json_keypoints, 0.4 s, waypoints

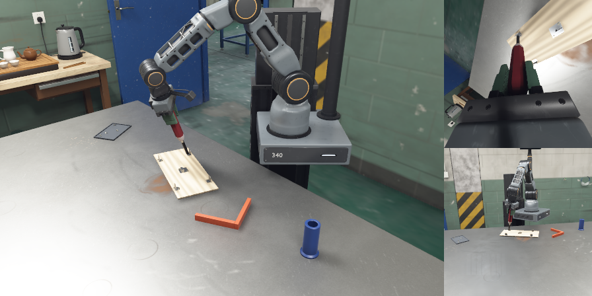R 112 -407 948, -33 20 -92, 94 -3 -34, 28. Base. Camera 1337 -185 1477, -88 -4 -47, -3 100 -2
{"arm": {"points": [151.6, -430.9, 1058.5, 89.4, -406.1, 956.0, 135.0, -407.7, 939.5]}, "base": [0.0, 0.0, 0.000]}

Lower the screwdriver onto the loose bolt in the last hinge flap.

{"arm": {"points": [172.5, -443.5, 1048.7, 116.8, -415.0, 945.9, 135.1, -415.4, 937.8]}, "base": [0.1, 0.0, 0.001]}
